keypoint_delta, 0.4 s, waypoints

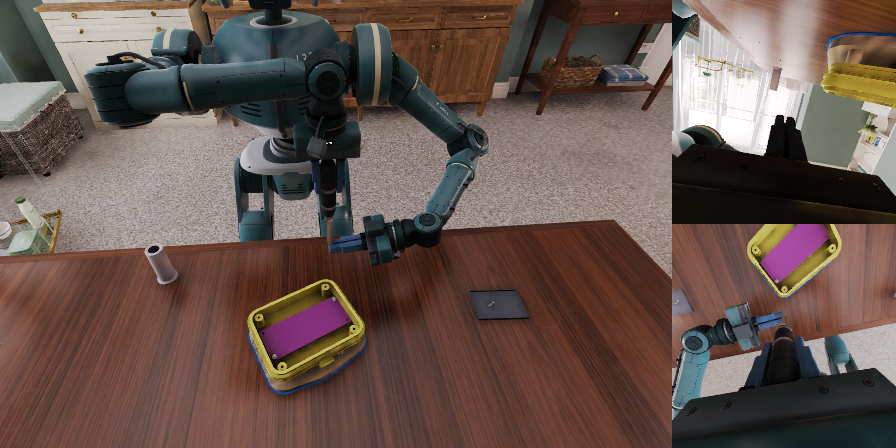R -16 412 549, 0 100 1, -100 0 -8, 30. L -6 584 550, -98 18 -7, 7 0 -100, 3. Base. Camera 1462, 0 68 73, 100 0 0

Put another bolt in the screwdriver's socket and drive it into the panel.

R500500500470501498529500503 L500501500501499486499499514
